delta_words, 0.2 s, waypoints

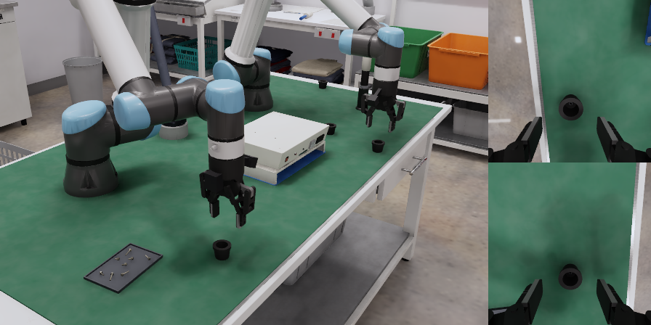R -32 602 1011, 1 100 1, 79 0 -61, 65. L 436 605 1579, 0 100 0, -80 0 60, 65. Camera 704, 0 43 90, 100 -1 0

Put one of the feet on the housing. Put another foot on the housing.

R left 2 down 1 near 15 tipaway 0 L right 0 tipaway 0
